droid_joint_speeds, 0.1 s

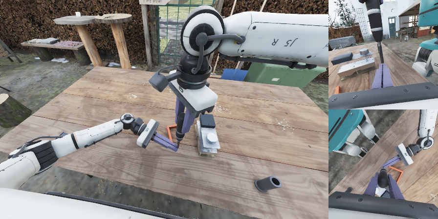R joints 107 17 -90 104 -73 91 -36, 371 -13 282, 0 0 -100, 83 55 0, 33. L joints 37 38 -63 84 -49 62 -98, 375 -3 91, -25 -93 -26, -97 26 0, 2. Torso joints 379. Base. Head 9 47. Camera 149 12 588, 67 11 -73, 16 -99 0

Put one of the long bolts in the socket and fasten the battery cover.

[-0.05, 0.00, 0.05, 0.01, -0.03, 0.05, -0.49, 1.00, 0.00, 0.00, 0.00, 0.00, 0.00, 0.00, 0.00, 1.00, 0.000, 0.000, 0.000, 0.00, 0.00, 0.00]
